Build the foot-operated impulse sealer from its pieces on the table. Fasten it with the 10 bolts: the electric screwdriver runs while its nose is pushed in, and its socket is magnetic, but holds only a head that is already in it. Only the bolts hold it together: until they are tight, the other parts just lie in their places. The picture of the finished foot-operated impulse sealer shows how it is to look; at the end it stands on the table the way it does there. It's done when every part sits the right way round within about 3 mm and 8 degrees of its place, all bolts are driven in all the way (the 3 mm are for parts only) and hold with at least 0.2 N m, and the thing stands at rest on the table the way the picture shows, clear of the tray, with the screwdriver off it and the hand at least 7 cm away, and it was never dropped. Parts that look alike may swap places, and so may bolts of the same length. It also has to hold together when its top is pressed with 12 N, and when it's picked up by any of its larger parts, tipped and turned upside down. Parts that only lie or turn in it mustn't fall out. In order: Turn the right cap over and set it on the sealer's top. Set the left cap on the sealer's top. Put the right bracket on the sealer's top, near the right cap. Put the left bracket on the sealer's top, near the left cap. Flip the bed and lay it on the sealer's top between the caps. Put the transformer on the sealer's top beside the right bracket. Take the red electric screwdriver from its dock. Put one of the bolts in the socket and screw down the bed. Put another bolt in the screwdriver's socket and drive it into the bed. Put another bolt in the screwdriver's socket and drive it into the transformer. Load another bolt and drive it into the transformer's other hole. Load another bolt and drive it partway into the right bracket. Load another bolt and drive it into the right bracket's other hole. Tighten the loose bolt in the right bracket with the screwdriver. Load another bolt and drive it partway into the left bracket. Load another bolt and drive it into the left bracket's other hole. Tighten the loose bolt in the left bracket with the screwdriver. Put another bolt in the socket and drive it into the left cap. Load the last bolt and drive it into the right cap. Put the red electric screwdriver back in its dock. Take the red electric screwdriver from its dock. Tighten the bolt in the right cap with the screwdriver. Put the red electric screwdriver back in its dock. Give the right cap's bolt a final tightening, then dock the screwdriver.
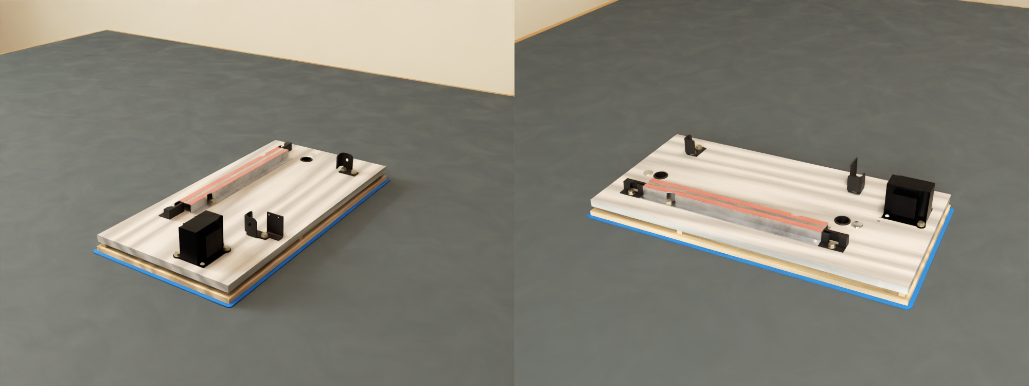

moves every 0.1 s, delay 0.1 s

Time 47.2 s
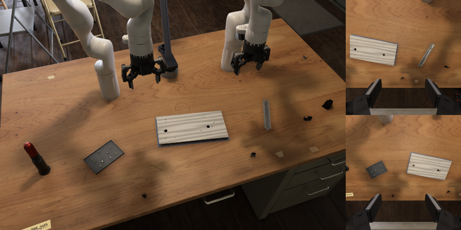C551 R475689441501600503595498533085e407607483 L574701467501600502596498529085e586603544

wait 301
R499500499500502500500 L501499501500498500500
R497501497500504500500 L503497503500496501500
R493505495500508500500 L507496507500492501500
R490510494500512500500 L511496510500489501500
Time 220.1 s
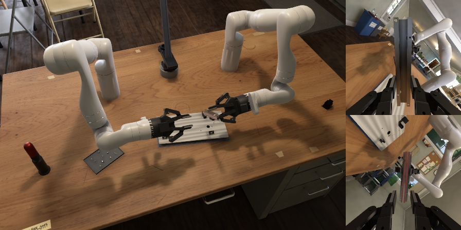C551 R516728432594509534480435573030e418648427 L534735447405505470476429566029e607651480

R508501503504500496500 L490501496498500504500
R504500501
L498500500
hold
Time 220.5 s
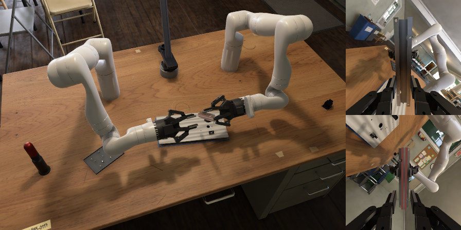C551 R520728433594501534476431568030e419655423 L530735445405498470480430568029e606656476

hold
hold
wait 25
R502500501500501500500
R505500503
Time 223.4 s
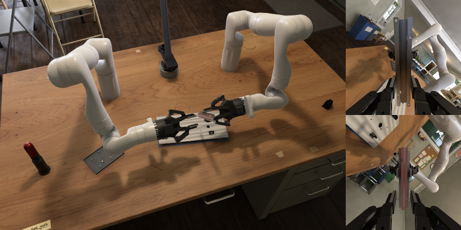C551 R520728433594501533476431569030e420655423 L530735445405498470480430568029e606656476

R509499505500501501500
R512499506
R514500506500501501500
R515501507500502501500
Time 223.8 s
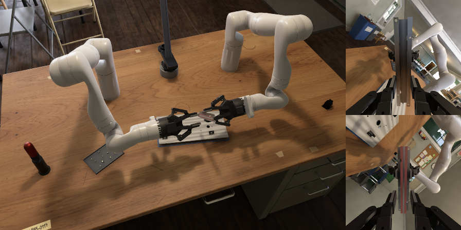C551 R523728434595502532478431569030e422654423 L530735445405498470480430568029e606656476

R514500506
R511500505
R506501502
R504501501
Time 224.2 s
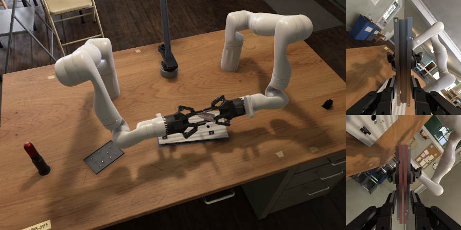C551 R529728437595502531479431569030e425654423 L530735445405498470480430568029e606656476

hold
hold
hold
hold
hold
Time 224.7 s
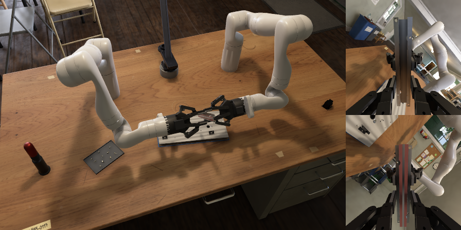C551 R530728437595502530480431569030e426654423 L530735445405498470480430568029e606656476

R500500500500500500479
hold
hold
hold
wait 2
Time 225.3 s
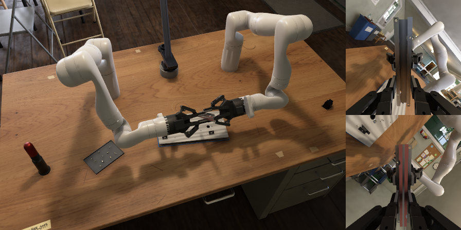C551 R530728437595502531480431569016e426654423 L530735445405498470479430568029e606656476

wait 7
L500500500500500500522
hold
hold
hold
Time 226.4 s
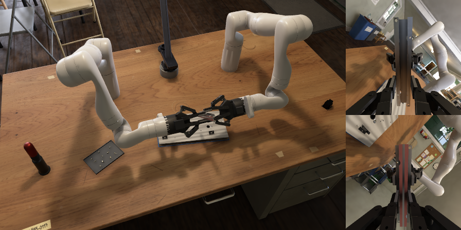C551 R530728437595502530480431569016e426654423 L530735445405498470480430568039e606656476

hold
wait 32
R498499499 L503500501
R495499498 L508500502
R491499496499500501500 L517500505
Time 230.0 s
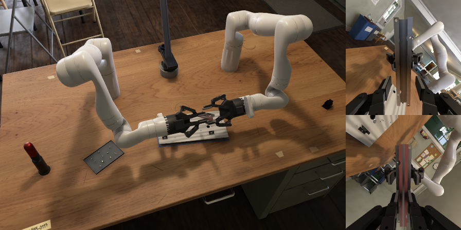C551 R530728437595502531480431569016e426654423 L530735445405498470480430568051e606656476

R488500496499500502500 L524499508
R484501496497500504500 L533498509500500499500
R482502496494499507500 L539497511500500497500
R484504497491499510500 L544495513500500493500e515482518
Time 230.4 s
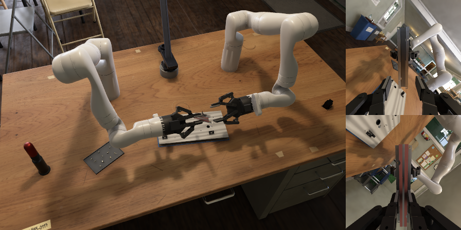C551 R525729436595506530482432571016e423651425 L540734448405499469479430568051e612656479

R486507500490498513500 L545495515501501490500
R489509503489498515500 L546495516501501488500
R492510503488498515500 L548497517501501485500
R494513505488497515500 L549500517501502484500e500474522
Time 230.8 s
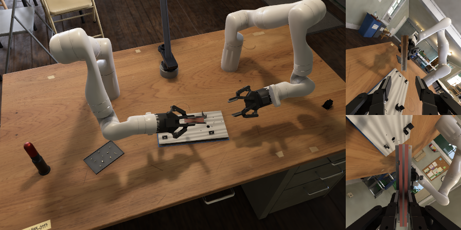C551 R518732435592527530492440580016e424638435 L560733454406512469470433568051e618646488

R495514505489497516500 L550504516502502484488
R496515507489497516500 L550506516502502484500
R498514508489497516500 L551506516501502483500
R498515508489496516500 L552507516502502483500e499487513
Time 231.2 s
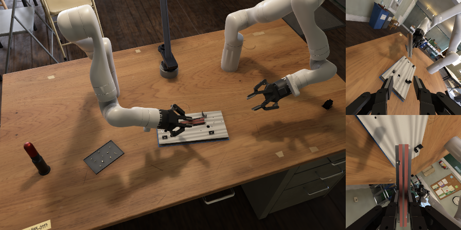C551 R516738438582551527500453588016e430627446 L581735461410533471456440567038e619637497

R499515507489495516500 L552507516502503483500
R500516507489495516500 L551508515502503483500
R500515507490495516500 L551510515502503483500
R500515508490495516500 L549511515502503483500e499497503
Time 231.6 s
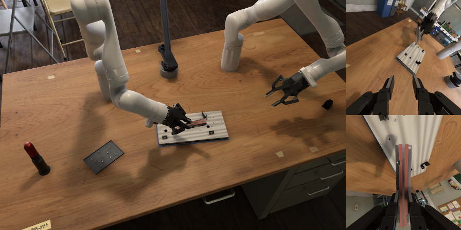C551 R516745441566572522503468595016e439620457 L604738468420555475445451568039e620632503

R501516507490495516500 L550512515502503483500
R502516508491494517500 L549513515503504483500
R502515507491494517500 L549513516503503483500
R502515507492493517500 L548513516503504483500e499500499
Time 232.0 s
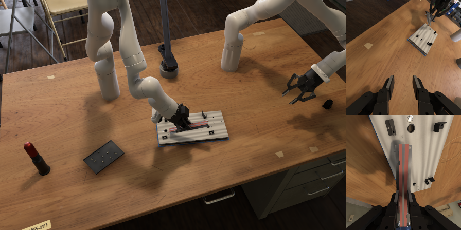C551 R516752444545588516501481598016e451617467 L626744475435573480438464570039e621631504

R503516506492493517500 L549513516503504483500
R502518506493493517500 L549515516504504484500
R503518507493493517500 L549516518504504483500
R502518505494494516500 L548517517504504483500e500505494
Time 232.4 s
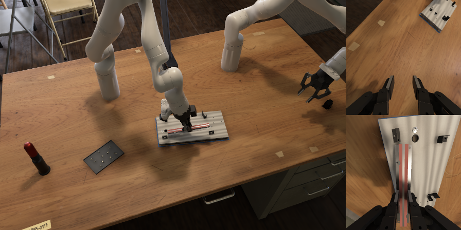C551 R517758446522597510495492599016e467619478 L648749482453587486435476572039e622632504

R502516505494495514500 L549518515504504483500
R501513503496496511500 L547520514504504484500
R502509503497497508500 L545519514504504484500e502509491
R500505501499498505500 L541519513504504486500
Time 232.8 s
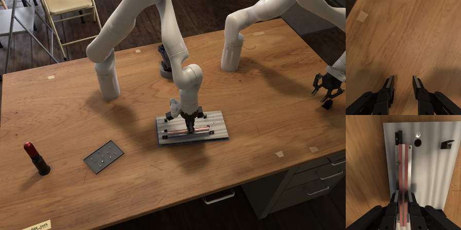C551 R518765448502600503488497599016e482625487 L669757488474596493435488575039e624634502

L535518510504504487500
R499501500500500500500 L526518508503502489500
L518516505502502492500
R500500500 L510513503502501495500
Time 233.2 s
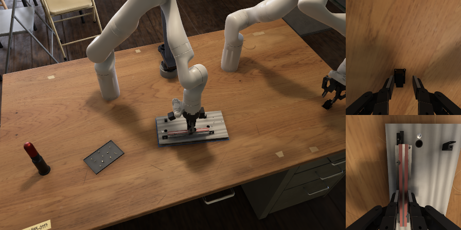C551 R518766448498600502486498599016e485627488 L686764493492600498437496578039e625638499

L505508502501501496500
L502503500
hold
hold
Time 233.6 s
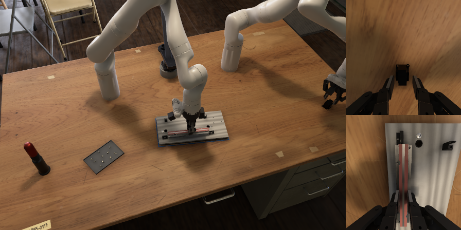C551 R518766448498600502486498599016e485627488 L689768494497600500438498579039e625640498

L500500500
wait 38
R500501500
R500502501
R500504501
